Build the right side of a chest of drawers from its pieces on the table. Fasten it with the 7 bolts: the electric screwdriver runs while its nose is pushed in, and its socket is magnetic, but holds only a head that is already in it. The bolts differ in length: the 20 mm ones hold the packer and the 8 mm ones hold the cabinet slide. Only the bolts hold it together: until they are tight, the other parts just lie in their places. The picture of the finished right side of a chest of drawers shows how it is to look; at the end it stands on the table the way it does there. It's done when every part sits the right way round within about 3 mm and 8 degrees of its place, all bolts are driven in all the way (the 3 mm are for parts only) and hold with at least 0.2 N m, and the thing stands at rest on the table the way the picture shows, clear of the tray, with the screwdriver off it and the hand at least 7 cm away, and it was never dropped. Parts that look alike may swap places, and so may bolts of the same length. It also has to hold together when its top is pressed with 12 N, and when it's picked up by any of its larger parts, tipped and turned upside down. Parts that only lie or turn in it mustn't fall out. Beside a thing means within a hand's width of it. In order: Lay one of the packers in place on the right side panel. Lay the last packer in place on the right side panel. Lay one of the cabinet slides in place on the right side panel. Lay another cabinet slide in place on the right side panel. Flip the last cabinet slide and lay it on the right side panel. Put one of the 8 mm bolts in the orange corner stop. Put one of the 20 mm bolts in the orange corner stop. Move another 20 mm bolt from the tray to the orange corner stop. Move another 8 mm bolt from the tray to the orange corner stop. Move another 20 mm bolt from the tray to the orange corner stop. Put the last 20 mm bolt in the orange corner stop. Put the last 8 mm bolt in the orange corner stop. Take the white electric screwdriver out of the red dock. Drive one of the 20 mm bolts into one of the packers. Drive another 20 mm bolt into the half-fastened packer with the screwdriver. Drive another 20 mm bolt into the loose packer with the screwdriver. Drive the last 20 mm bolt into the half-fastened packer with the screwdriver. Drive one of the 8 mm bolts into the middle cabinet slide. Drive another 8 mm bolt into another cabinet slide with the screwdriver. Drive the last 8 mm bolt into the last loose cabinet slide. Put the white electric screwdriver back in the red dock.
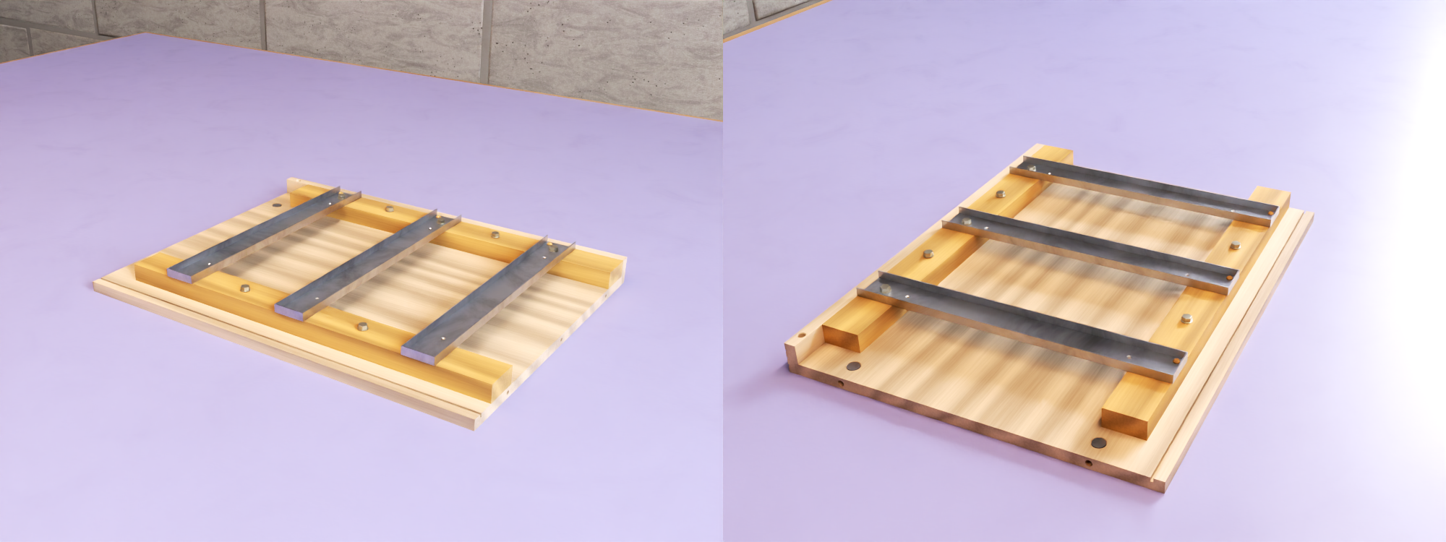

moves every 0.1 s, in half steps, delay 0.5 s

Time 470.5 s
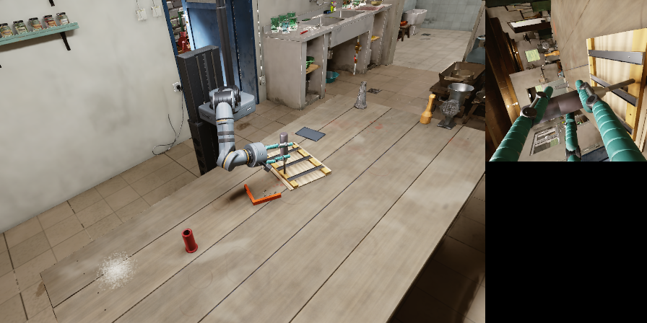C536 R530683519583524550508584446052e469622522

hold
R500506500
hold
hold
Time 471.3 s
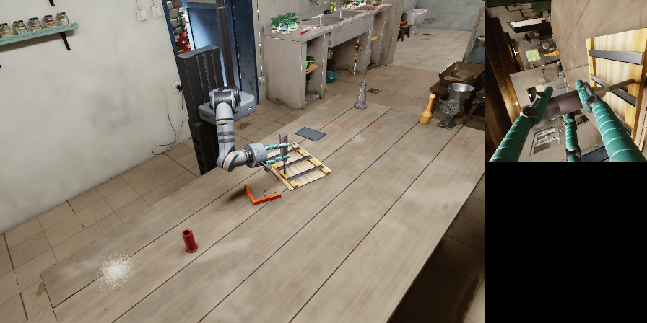C536 R530683519583524550508584446052e469622522

hold
hold
R500506500
hold
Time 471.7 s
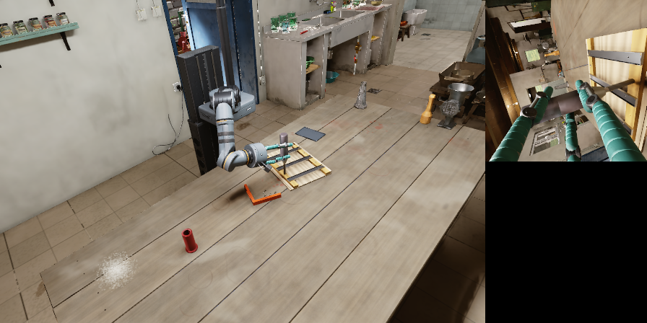C536 R530683519583524550508584446052e469622522

R500506500
hold
hold
hold
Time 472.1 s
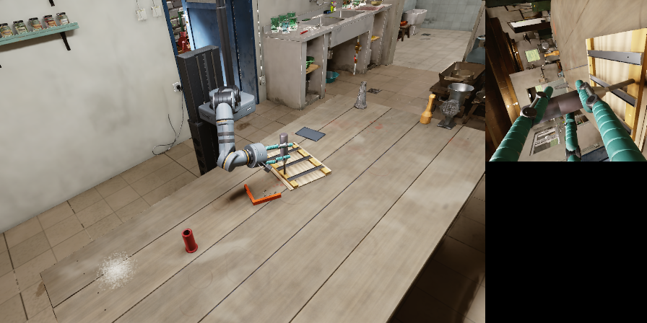C536 R530683519583524550508584446052e469622522

R500506500
hold
hold
hold
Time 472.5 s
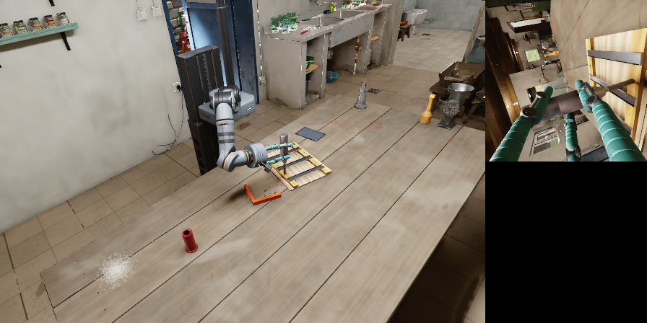C536 R531683519583524550508584446052e469622522

hold
hold
hold
hold
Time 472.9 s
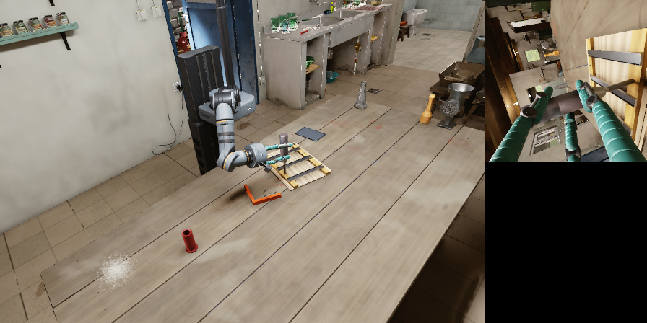C536 R531683519583524550508584446052e469622522

hold
hold
hold
hold
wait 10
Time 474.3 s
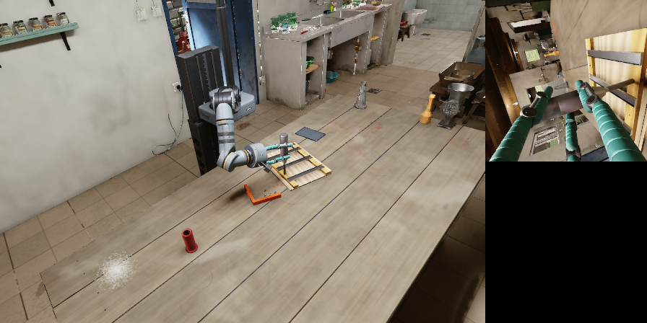C536 R531683519583524550508584446052e469622522

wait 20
R502502502498500502500
R504500501497500505500
R505498503497500505500
R507498505495500507500
R512498508492500510500
R519500512489500515500
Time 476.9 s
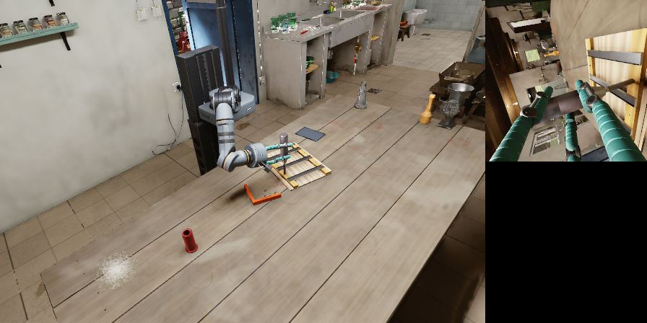C536 R531683519583525550507584446052e469622522

R524502515488500519500
R528502516486500521500
R531504518485498524500
R533506519485498524500
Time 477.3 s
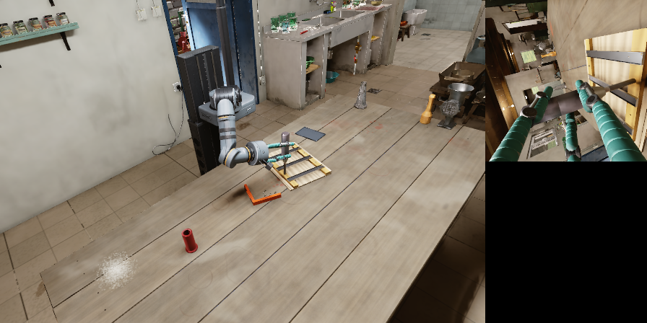C536 R532683520582529549504583444052e471619523

R533508519483500524500
R531512522483500526500
R531512522483498526500
R531510520484498528500
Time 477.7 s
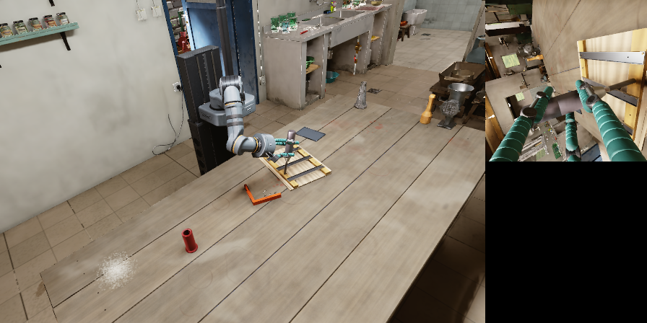C536 R539684524575549545490576436052e480607532

R529506518484500528500
R522498518483498526500
R516492515483496524500
R498496509479490525500
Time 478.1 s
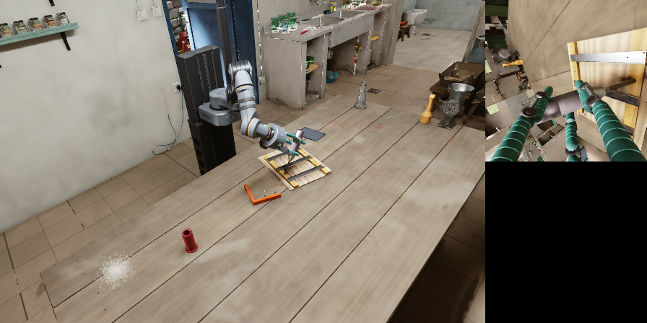C536 R546687528563568538476563427052e491598543

R479506505477482526500
R453522500475474526500
R431538495474468528500
R422546489474466528500
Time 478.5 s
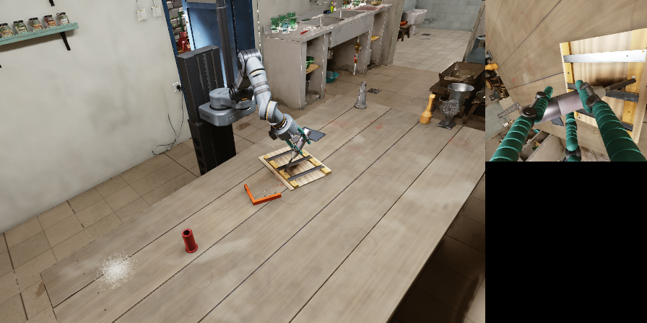C536 R551687532547583529465547419052e501591556

R423548486477466528500
R438546489484472522500
R457546493489482517500
R474542495494490510500
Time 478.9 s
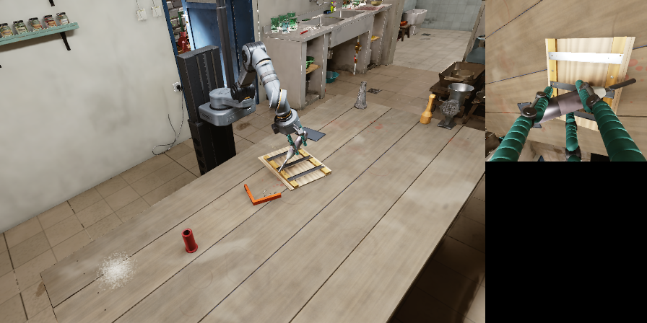C536 R542692532525595517474524407052e504587563

R489536498
R496528501
R498520502
R500512502
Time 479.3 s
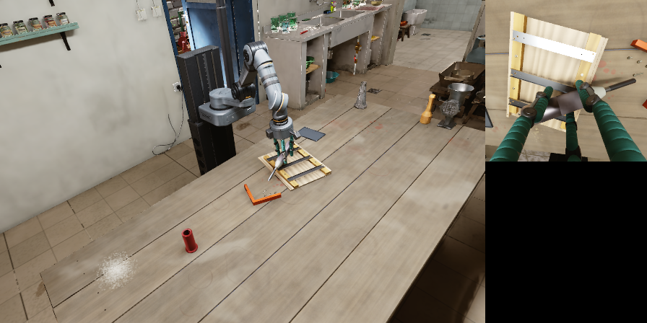C536 R529703529507599508490508401052e506589563

R500508500
hold
hold
hold
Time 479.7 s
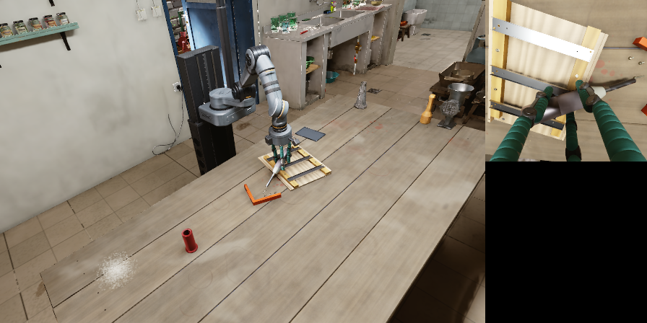C536 R528709529505600507492507401052e508591560

hold
hold
hold
hold
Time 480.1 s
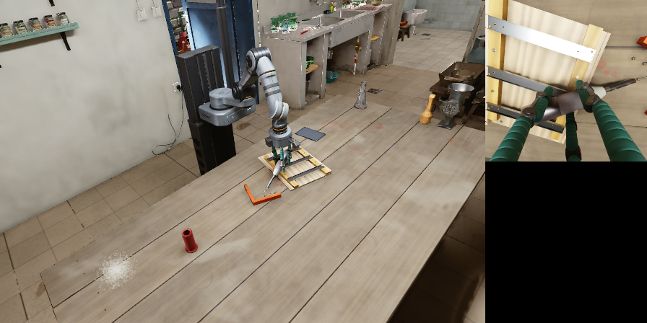C536 R528711529505600507492507401052e508593559

hold
R500500500
R500502500
R500504500
R500504500
R500506500
R498506502
R498506502
R500496500500500500500
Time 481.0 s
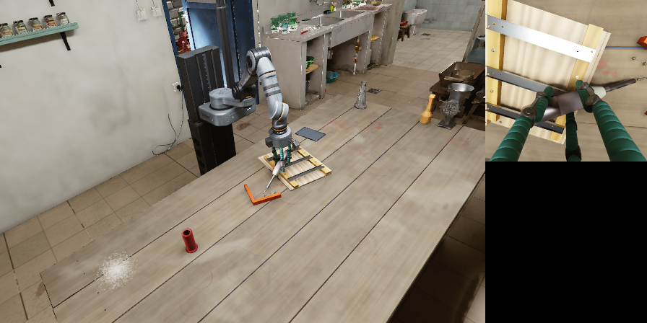C536 R528712529505600507492507401052e508593559

R500494500502500500500
R500496500
hold
hold
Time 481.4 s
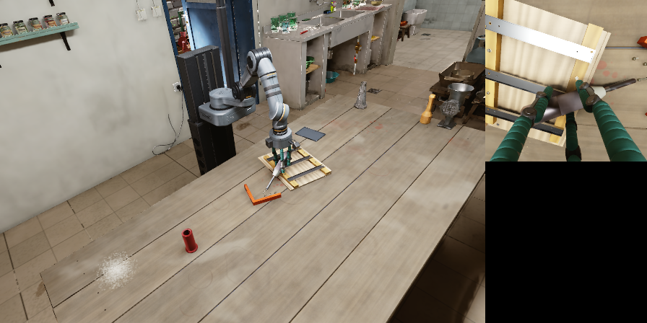C536 R528713529504600505492505400052e509594559

hold
hold
hold
hold
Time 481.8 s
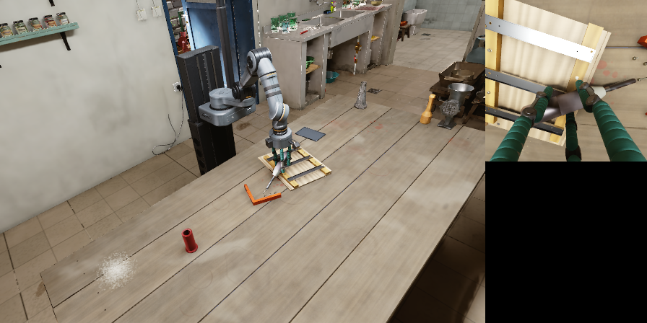C536 R528713529504600506492506401052e509594559

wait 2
R498496500502500500500
hold
R497496497
R495494495
R492492494
R492492492
R491496488500498500500
R491498486
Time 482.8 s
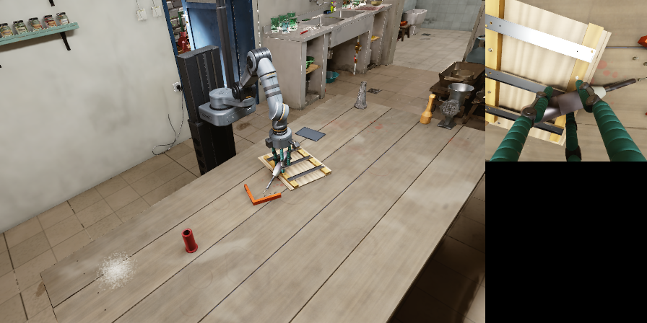C536 R527713529505600507492507401052e509594558

R488498482
R485496479
R485496477
R485498477
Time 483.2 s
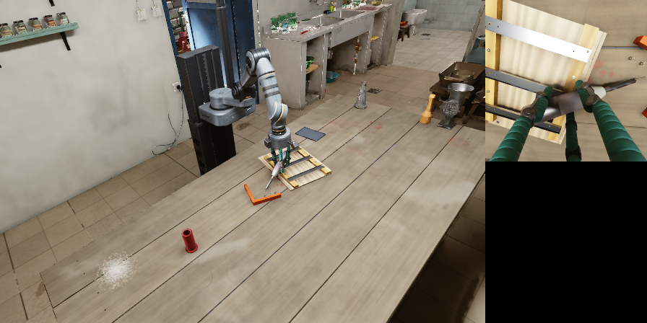C536 R526712528505600507492507401052e508593558

R483498477
R483498477
R485498479
R488498484
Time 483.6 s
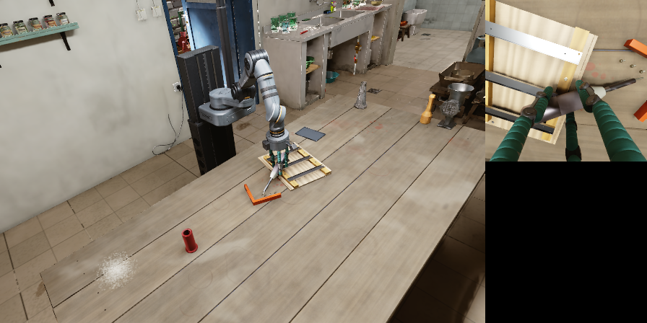C536 R523712523505600507493507401052e505595554

R491496486
R491496488
R494496491
R497498495
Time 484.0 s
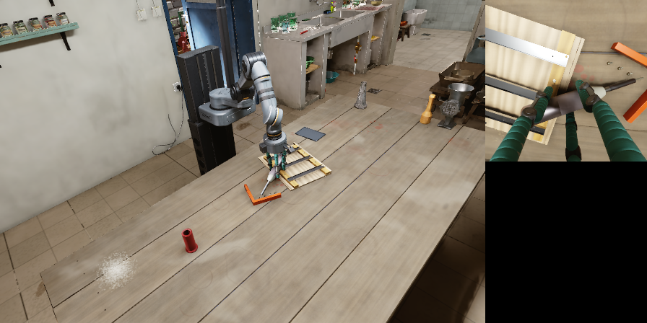C536 R519712518505600507493507401052e502596551

hold
hold
hold
hold
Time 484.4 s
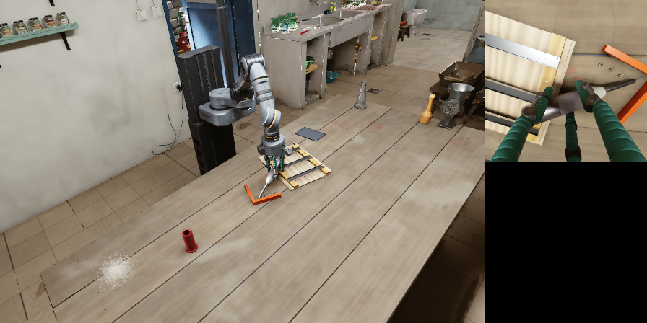C536 R517712515505600507493507401052e501597550

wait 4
R498496500
R494486493509500494500
R489472486520500487500
R483464479527502482500
R483462477526502480500
R484464475526500480500
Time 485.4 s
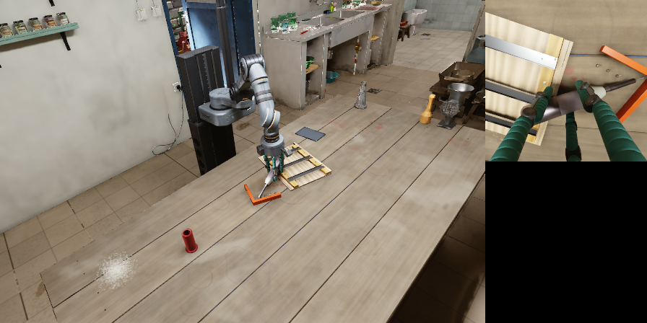C536 R517712515505600507493507401052e501597549

R486468474525500482500
R498480474517512486500
R514492470505524493500
R522498470498530500500
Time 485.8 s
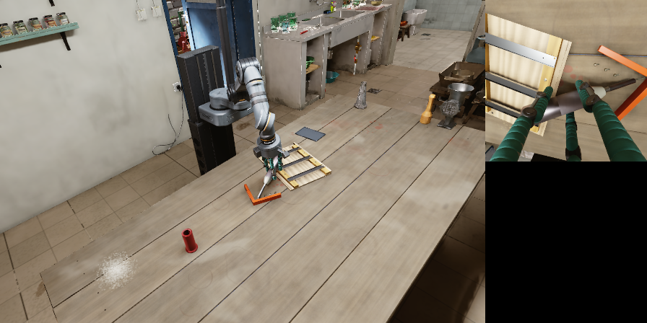C536 R515707512512597519494520402052e495599543

R524502470496530501500
R521502467496530501500
R519500465496530499500
R518500461496530499500
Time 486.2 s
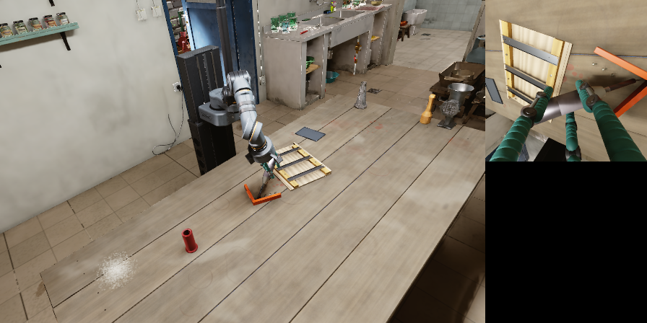C536 R513701507525590536494538408052e485607532

R516500462496530499500
R508502470496520501500
R498504482495506503500
R493510489492498508500
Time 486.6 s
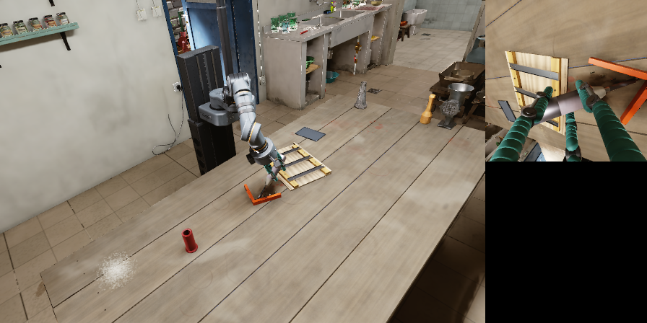C536 R519701501534590528470539413052e486609532

R490514492490498510500
R492518494487498515500
R497520495486496520500
R499522496484496522500
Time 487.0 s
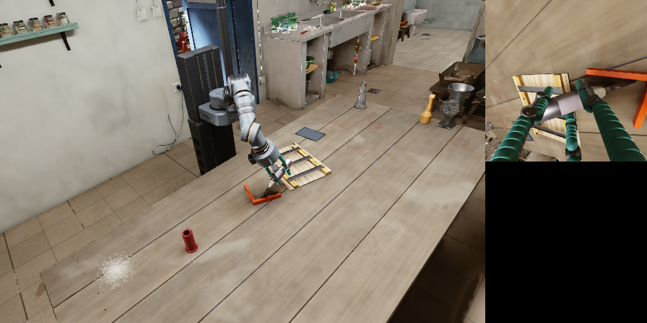C536 R522701495538590522454539420052e486610531

R497526495484496522500
R497524495484496520500
R497526495484496520500
R497526495484496520500
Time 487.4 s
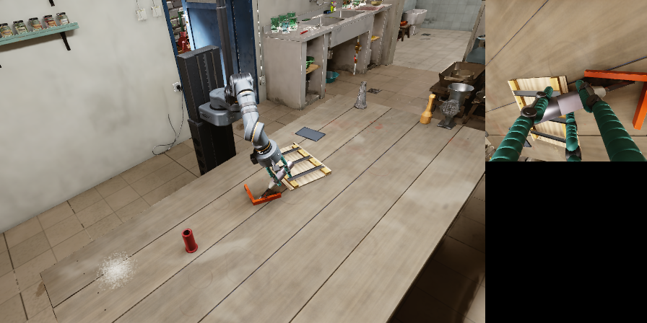C536 R523704495532593518452532419052e491609534

R496526493486496520500
R496526493486496520500
R494524493487496517500
R492516494490496512500
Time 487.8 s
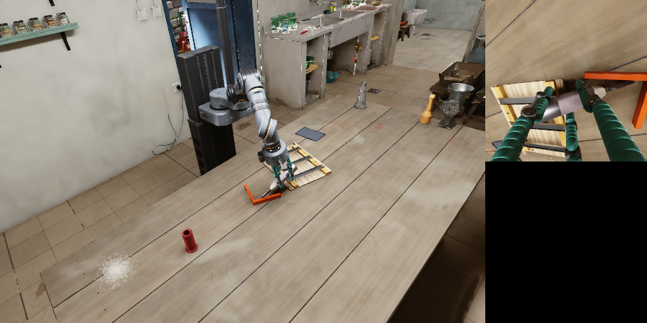C536 R526709497518598511448519417052e499608539

R490508492
hold
hold
hold
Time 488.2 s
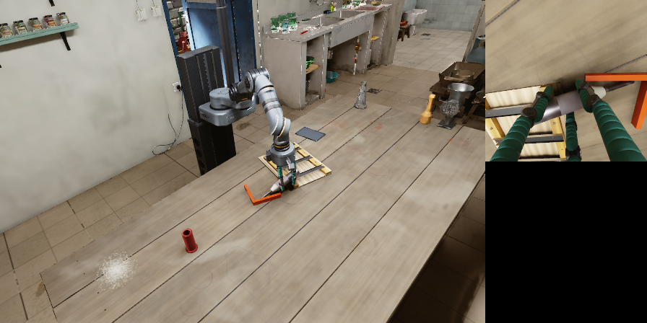C536 R528714497503600503447504415052e508610542

hold
R492498492
R494494493498498498500
R495494495
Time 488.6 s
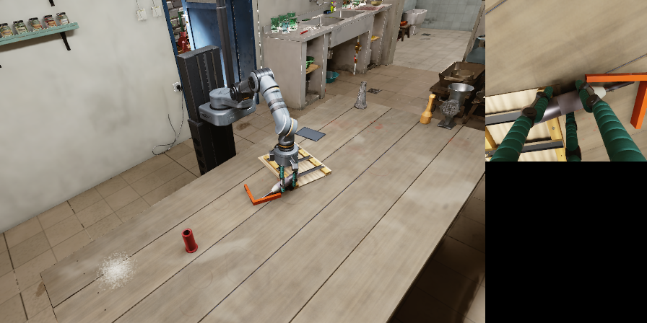C536 R528716498499600501447500415052e509610543

R495496497
R500496500
R505496505
R510494510
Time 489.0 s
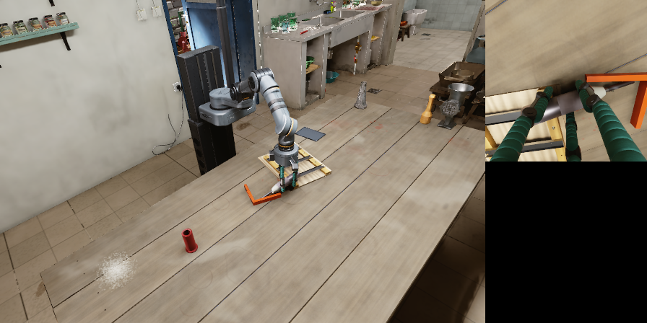C536 R528716498499600501447500415052e509610543

R516490515
R518484515
R516478515
R513480511
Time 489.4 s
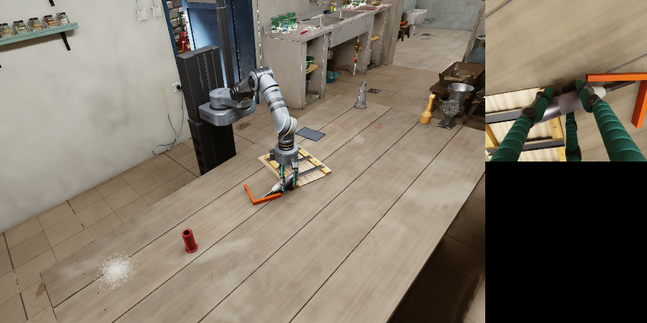C536 R528715498500600500447500415052e510609544

R510486508
R505492503
hold
hold
